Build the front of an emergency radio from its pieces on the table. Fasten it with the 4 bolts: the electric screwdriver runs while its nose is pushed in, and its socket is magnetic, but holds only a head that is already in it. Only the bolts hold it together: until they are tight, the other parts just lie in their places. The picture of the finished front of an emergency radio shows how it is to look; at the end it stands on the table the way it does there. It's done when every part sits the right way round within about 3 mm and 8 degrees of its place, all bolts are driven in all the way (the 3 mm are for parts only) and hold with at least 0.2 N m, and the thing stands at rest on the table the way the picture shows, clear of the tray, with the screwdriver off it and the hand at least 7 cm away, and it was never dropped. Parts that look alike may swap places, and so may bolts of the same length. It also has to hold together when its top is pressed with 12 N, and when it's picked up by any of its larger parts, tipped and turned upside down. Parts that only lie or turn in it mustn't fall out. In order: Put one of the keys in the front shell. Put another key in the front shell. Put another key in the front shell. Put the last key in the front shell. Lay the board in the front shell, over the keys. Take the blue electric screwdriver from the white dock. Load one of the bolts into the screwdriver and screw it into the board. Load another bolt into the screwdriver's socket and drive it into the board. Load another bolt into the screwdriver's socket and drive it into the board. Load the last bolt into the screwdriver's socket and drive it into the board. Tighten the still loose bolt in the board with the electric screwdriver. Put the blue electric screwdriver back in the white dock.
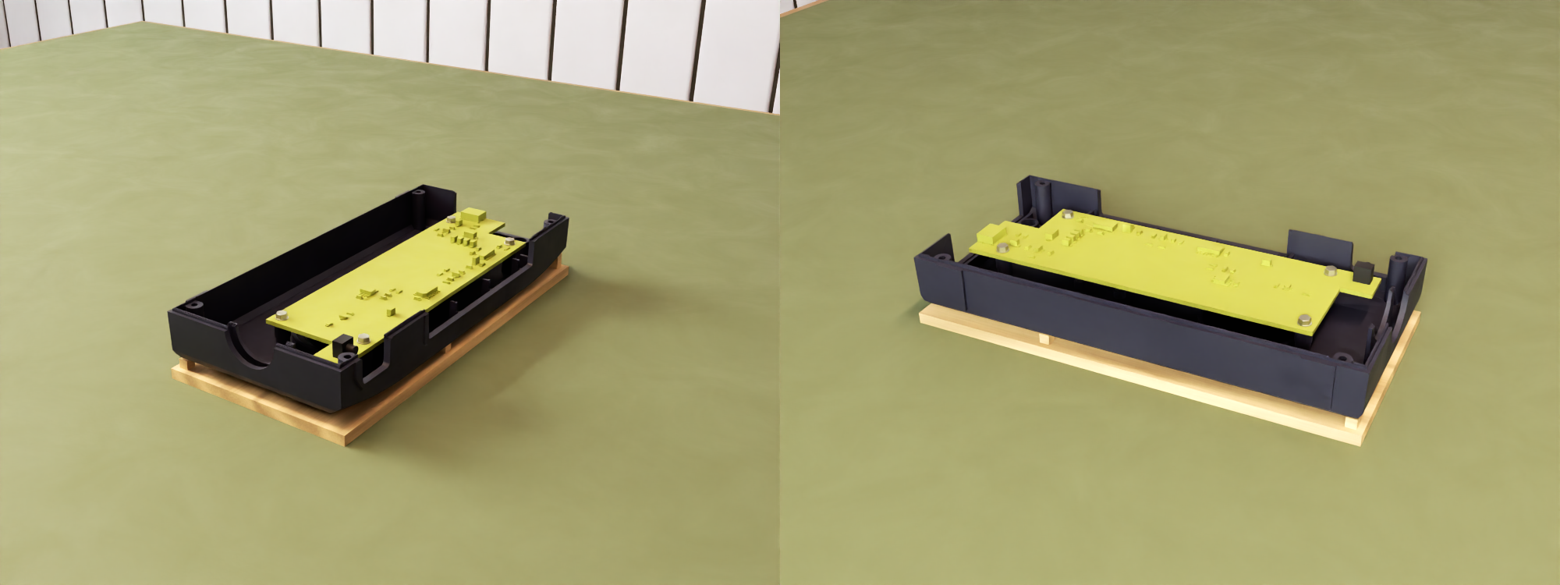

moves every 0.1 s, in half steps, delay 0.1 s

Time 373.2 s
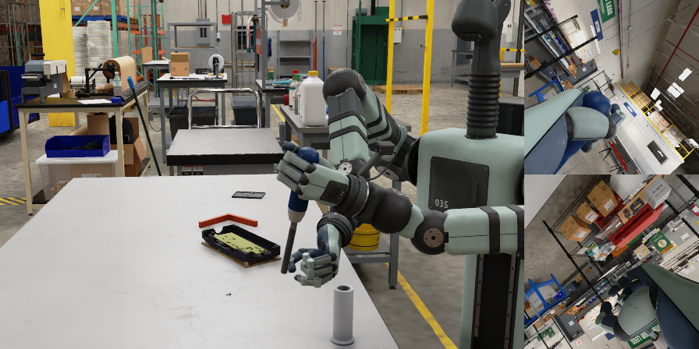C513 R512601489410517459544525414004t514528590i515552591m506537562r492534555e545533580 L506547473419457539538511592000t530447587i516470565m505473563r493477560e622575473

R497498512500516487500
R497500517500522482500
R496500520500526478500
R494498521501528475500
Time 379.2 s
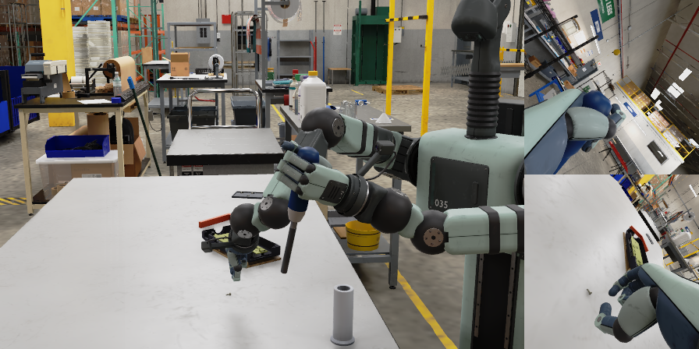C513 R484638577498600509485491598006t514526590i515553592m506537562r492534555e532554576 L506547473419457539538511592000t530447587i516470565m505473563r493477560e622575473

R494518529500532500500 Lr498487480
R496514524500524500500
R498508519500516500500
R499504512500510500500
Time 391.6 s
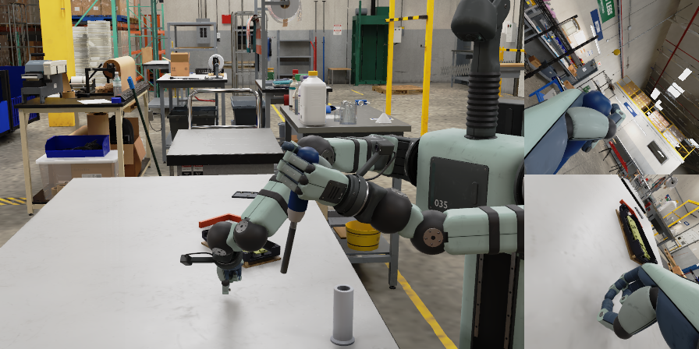C513 R479649584501600509509491599000t515532590i517542592m506537555r492535549e528568576 L506547473419457539538511592000t530447586i517470565m505473563r493477560e622575473

R504496503t501507497i501493496
R504492503t501510495i501490494
R504488503i502490493r500501499
R504486503t501511494m500500499
R504488503
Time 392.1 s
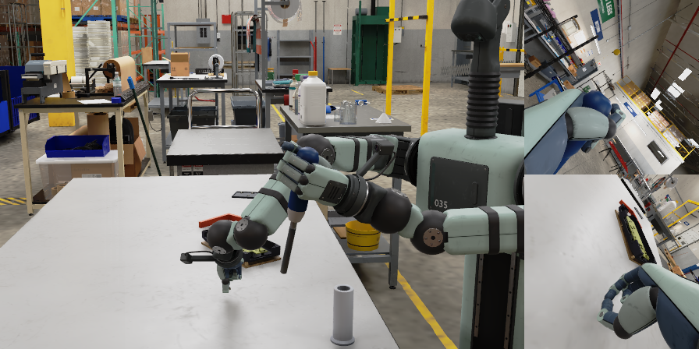C513 R479648583501600509509491599000t515532591i516542592m506538554r492536548e528567576 L506547473419457539538511592000t530447586i517470565m504473563r493477559e622575473

Rr500500499 Li500493477r499487480
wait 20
Lr500487480
hold
hold
Lr499487480
Li501493477m501492479
hold
hold
hold
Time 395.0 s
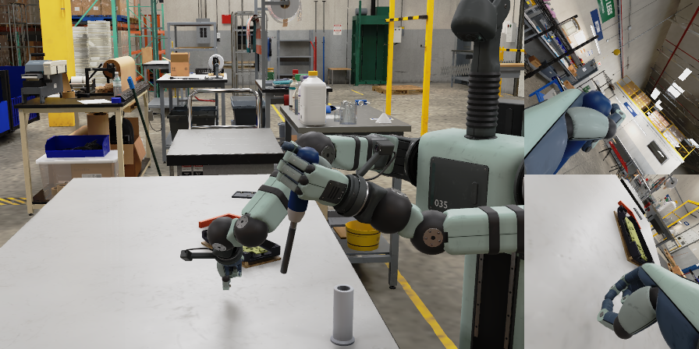C513 R480647583501600509509491599000t514532590i516542592m506538553r492536547e528566576 L506547473419457539538511592000t530447586i516470565m505473563r493477559e622575473

hold
hold
hold
Li500493477
hold
Lr498487480
Lm500492478
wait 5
Ri503490492
Lr499487480
hold
R504496503
R502492504
R502488504
R504484503
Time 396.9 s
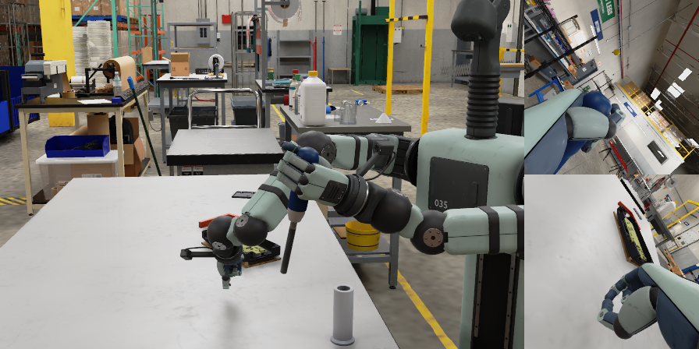C513 R479646584501600509509491599000t514532590i516542592m506538553r492536547e528565576 L506547473419457539538511592000t530447586i516470565m505473563r493477559e622575473

R504474503
R501462502
R502452504
R504448503
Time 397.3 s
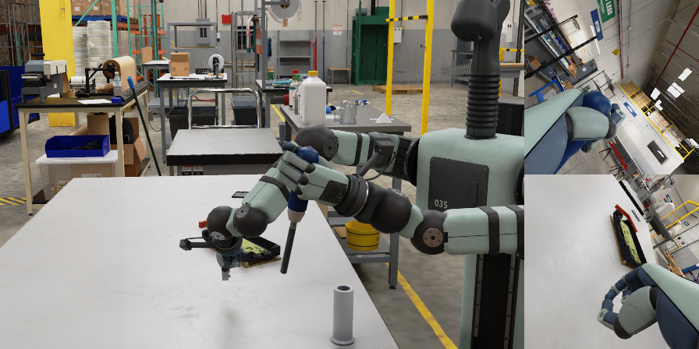C513 R479640583501600509509491599000t514532590i516542592m506538553r492536547e529562576 L506547473419457539538511592000t530447586i516470565m505473563r493477559e622575473

R502448504
R502454504 Lm500491479
R502468504
R504482503
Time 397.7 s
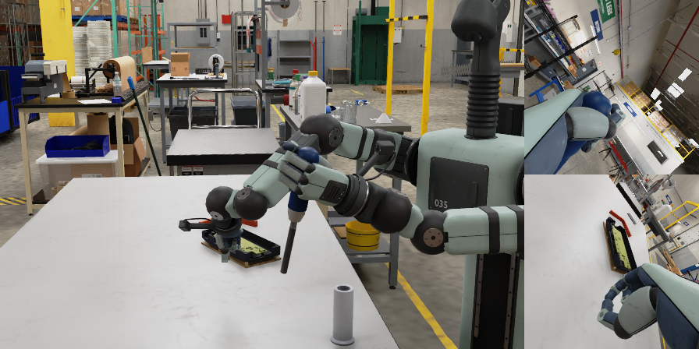C513 R479629583501600509509491599000t514532590i516542592m506538553r492536547e532556576 L506547473419457539538511592000t530447586i516470565m505473563r493477559e622575473

R504492505
hold
hold
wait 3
B498496498
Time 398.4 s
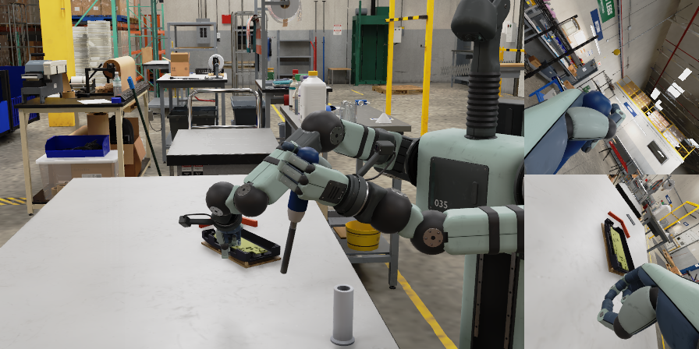C513 R479628584501600509509491599000t514532590i516542592m506538553r492536547e533554576 L506547473419457539538511592000t530447586i516470565m505473563r493477559e622575473

B494488495
R501500506 B489478492
Lr500487480 B484469489
B479461486
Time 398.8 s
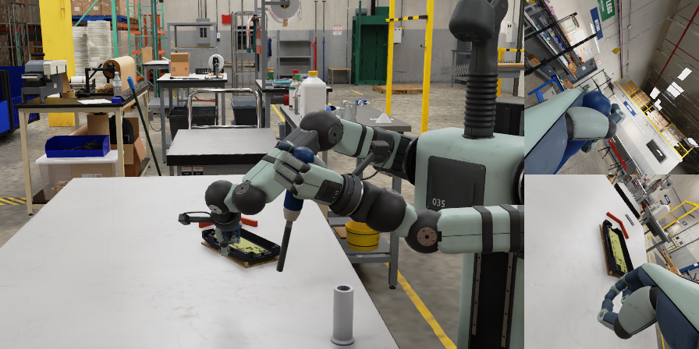C513 R478628590501600509510491599000t514532590i516542592m506538553r492536547e531554582 L504547478419457540539511591000t530447586i516470565m505473563r493477559e619575478

B476454483
B473449480
Lr499487480 B470444478
B469442478
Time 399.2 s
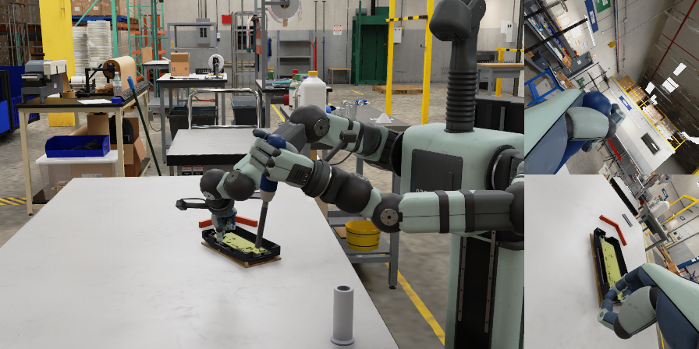C513 R474628619501600509515491598000t514532590i516542592m506538553r492536547e527554608 L494547507421457544544511589000t531447586i516470565m505473563r493477560e610575500

B468440477
B468440477
B469442478
Rt502510495 B471444479
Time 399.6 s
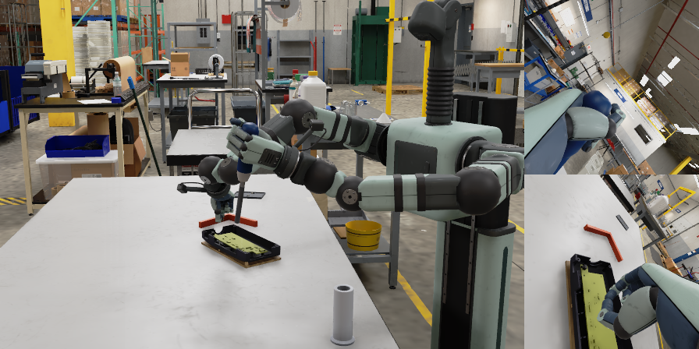C513 R471628659502600508522491597000t514532590i516542592m506538553r492536547e523554644 L483547545424457549550511586000t531447586i516470565m505473563r493477560e598575530

B473449481
Lr498487480 B476455483
B480462485
B485470488
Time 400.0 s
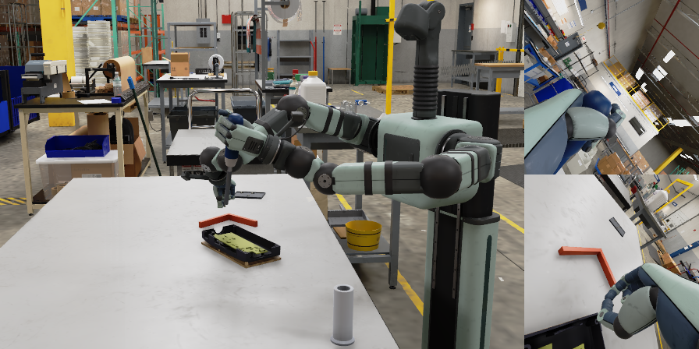C513 R470628693503600508528492596000t514532591i516542592m506538553r492536547e522554675 L476547580427457554555511583000t530447586i516470565m505473563r493477560e590575557

B489479492
B494489496
hold
hold
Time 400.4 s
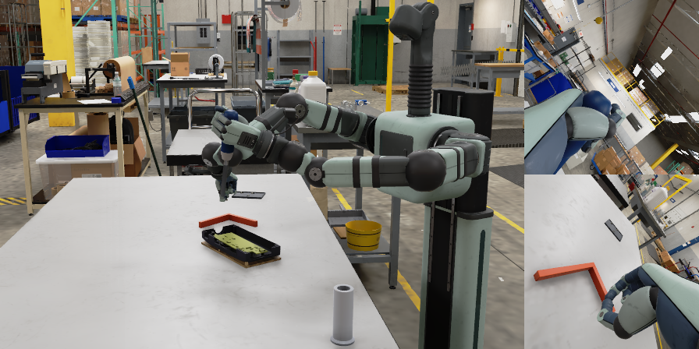C513 R471628708503600508530492595000t514532591i516542592m506538553r492536547e522555688 L473547595429457556557511581000t530447586i516470565m505473563r493477559e587575569

Li501493477
hold
hold
hold
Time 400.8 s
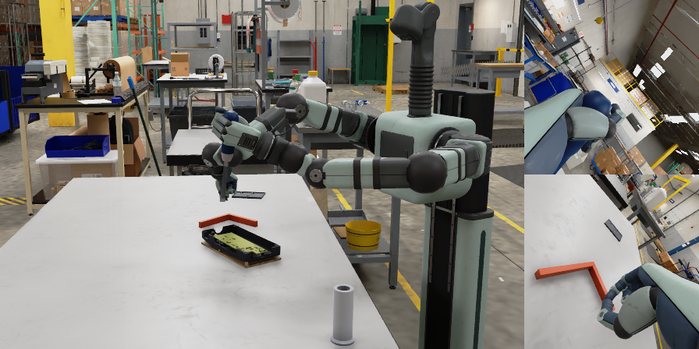C513 R471628707503600509530491595000t514532591i516542592m506538553r492536547e522554688 L473547593429457556557511582000t530447586i517470565m505473563r493477559e587575569

Ri503489492
hold
Lr499487480
hold
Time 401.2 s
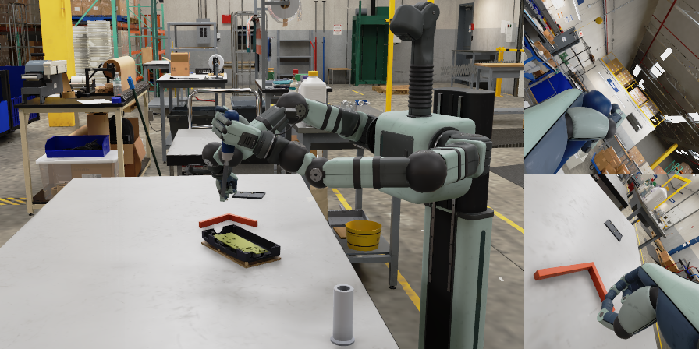C513 R471628707503600508530491595000t515532591i516542592m506538553r492536547e522554688 L473547593429457556557511582000t530447586i517471565m505473563r493477559e587575569

Li500493477
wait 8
L504498503
L504502503
R504498500500498500500 L504504503r500487481
R505496497500494500500e507494492 L504504503
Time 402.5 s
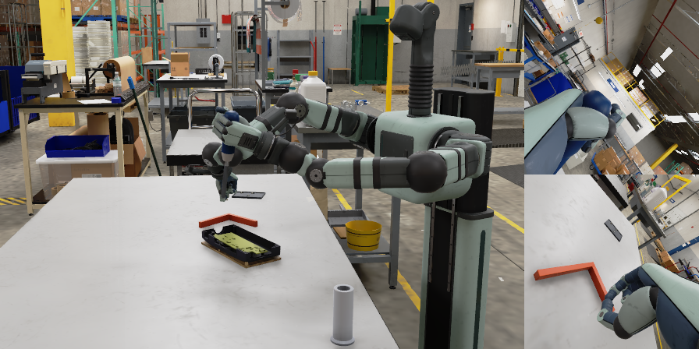C513 R471628707503600508530491595000t515532591i516542592m506538553r492536547e522554688 L474547593429457556557511581000t530447586i516470565m505473563r493477559e587575569

R505494491500488500500 L504506503
R506494486500484500500 L503512501
R506494481500478500500 L503518501
R506490477498474501500 L501520502m501491479r499487480
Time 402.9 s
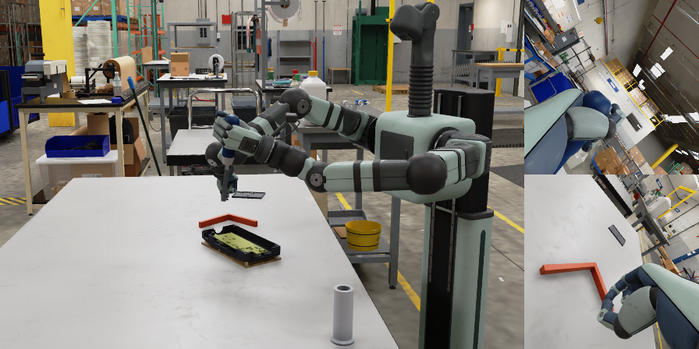C513 R472627705502600509520491597000t515532591i516542592m506538553r492536547e524551687 L474550593429457556557511582000t530447586i516470565m505473563r493477560e587576569

R509488473498472501500 L502520504
R509488473500470500500 L504522503
R511488472500466500500 L504524503
R511488468500466500500 L504526503r498487480
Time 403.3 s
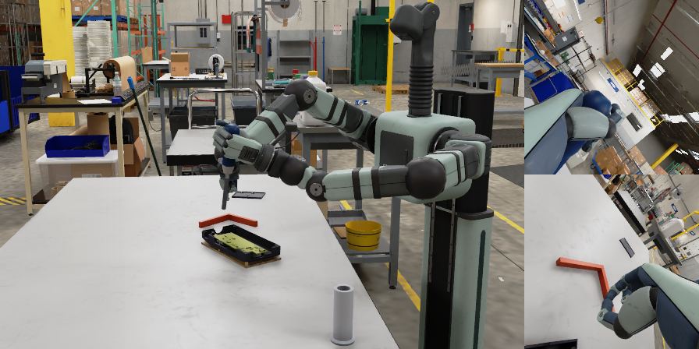C513 R473625699500600509498491600000t515532591i516542592m506538553r492536547e527545687 L474555593429457556557511582000t531447586i516470565m505473563r493477560e587578569

R511490468500468500500 L504524503498498501500
R510492471500468500500 L504524503
R508492471498468501500 L501524502
R507490470498466501500 L500522504
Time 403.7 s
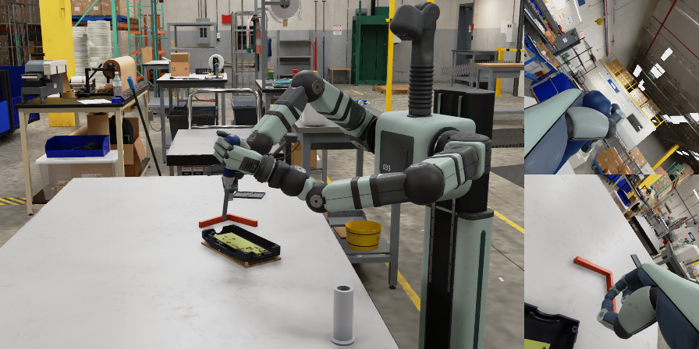C513 R474623692498600509474491596000t515532591i516542592m506538553r492536547e532539686 L474561593429457555556512582000t530447586i516470565m505473563r493477559e586581570

R509490469500466500500 L500520504
R510490471500468500500 L502516504m500492479
R510492471500468500500 L501514502
R509492473500468500500 L501512502
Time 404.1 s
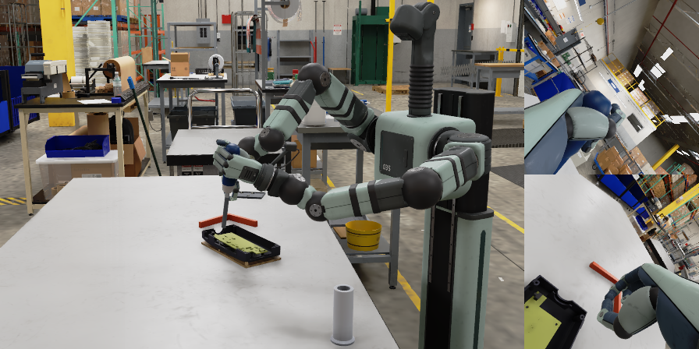C513 R476621684496600508451491587000t515532591i516542592m506538553r492536547e536534686 L474566593429457555556512582000t530447586i516470565m505473563r493477559e585584570

R510492471500468500500 L502510504
R508492471498468501500 L502508504
R507492470498466501500 L502504504
R507492470500466500500 L502504504i501493477
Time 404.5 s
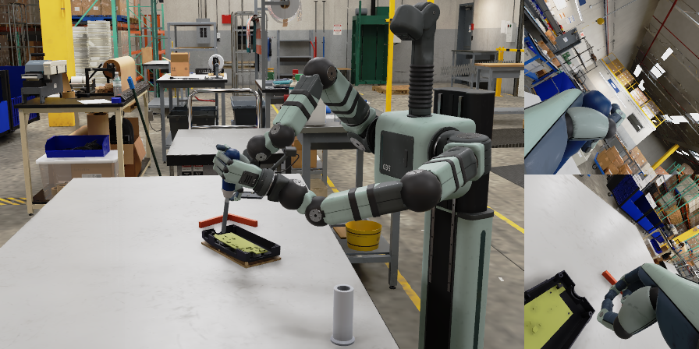C513 R477620678494600506431491572000t515532591i516542592m506538553r492536547e541530686 L474569593429457555556512582000t530447586i516470565m505473563r493477559e585586571

R508494471500468500500
R508496471500468500500
R508496471500468500500 Lr499487480
R507494474498468501500
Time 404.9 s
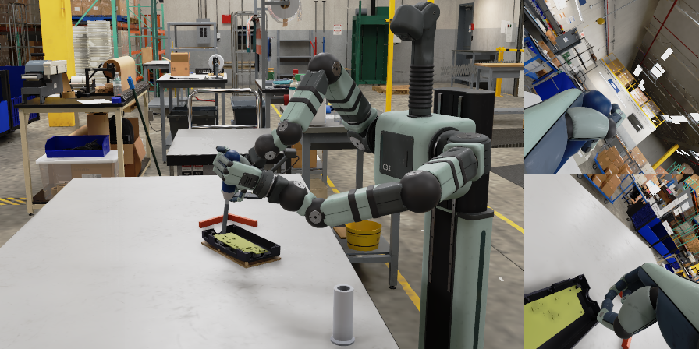C513 R479619671493600505416491553000t515532591i516542592m506538553r492536547e544527686 L473569593429457555556512582000t531447586i517471565m505473563r493477559e585586571

R507494472498466501500
R508494471499466498500
R507494470499468498500 Li500493477
R507494470500468500500
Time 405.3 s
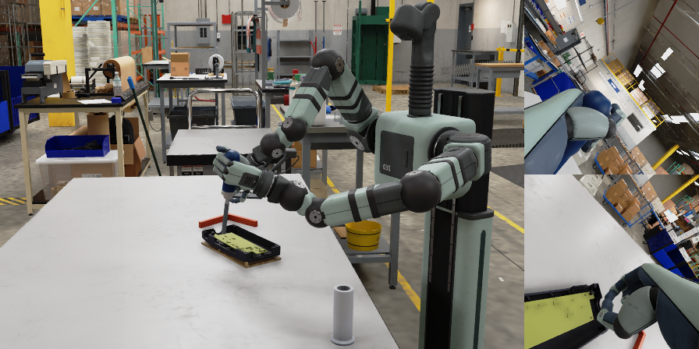C513 R480618664492600503405492531000t515532591i516542592m506538553r492536547e546525688 L474569594429457555556512582000t531447586i517471565m505473563r493477559e585586571

R506494471500468500500
R507494472498468501500
R508494471498466501500
R508494471500466500500
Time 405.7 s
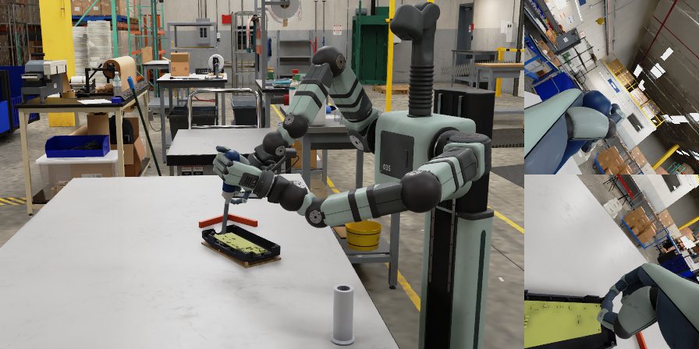C513 R481617657491600501401491507000t515532591i516542592m506538553r492536547e547523690 L473569593429457555556512582000t530447586i516470565m505473563r493477559e585586571

R507494470500468500500
R507494470498468501500
R508494471498468501500
R508496471500466500500
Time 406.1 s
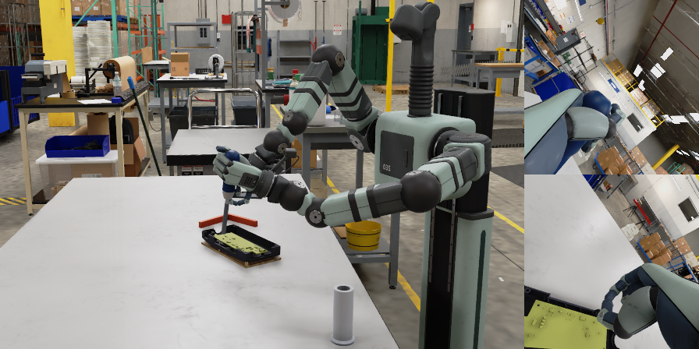C513 R482616649491600498403491479000t515532591i516542592m506538553r492536547e546521692 L473569593429457555556512582000t530447586i516470565m505473563r493477559e585586571

R508496471500466500500
R506494471500468500500
R506494471501468502500
R508496471504468503500
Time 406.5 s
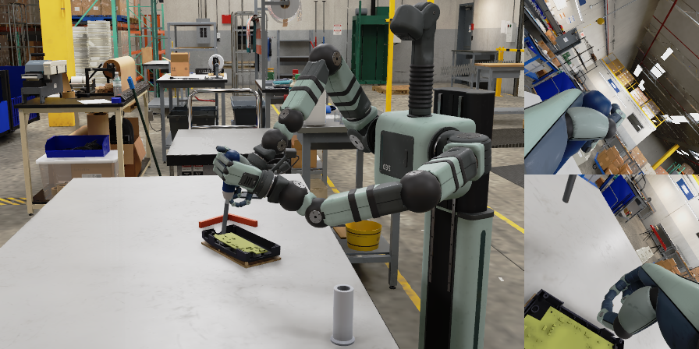C513 R483615643492600497409491459000t515532591i516542592m506538553r492536547e545521694 L473569594429457555556512582000t530447586i516470565m505473563r493477559e585586571

R509496473506470504500
R508494471510470506500
R508494471511470508500
R509496473512470510500 Lm500491479
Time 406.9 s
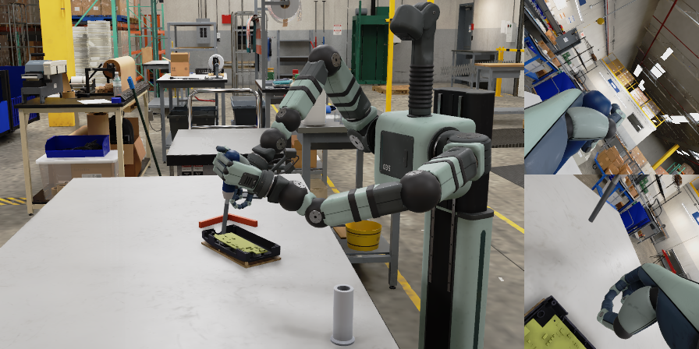C513 R485615637488599501422491438000t515532591i516542592m506538553r492536547e544522693 L473569594429457555556512582000t530447586i516470565m505473563r493477559e585586571

R509496473512472510500
R509496473512472512500i503489491 Lr500487480
R507496474511472514500
R508496476512474516500t501510495e501510484
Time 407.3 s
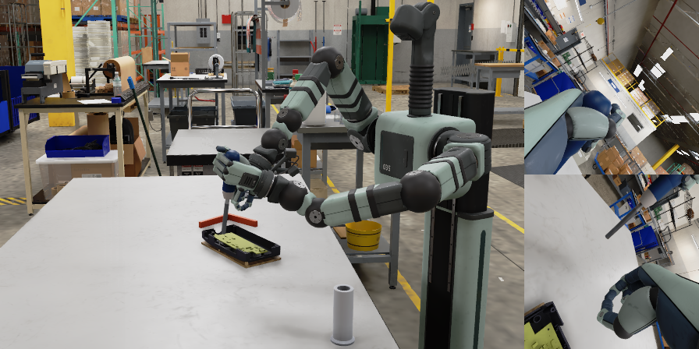C513 R486614630479598507438492422000t515532591i516542592m506538553r492536547e546523690 L473569593429457555556512582000t530447586i516470565m505473563r493477560e585586571

R509498478511478517500e497510488
R509498478511478519500e495510489
R509498478512478521500e493512490 Lr499487480
R510498480511478522500e494512492
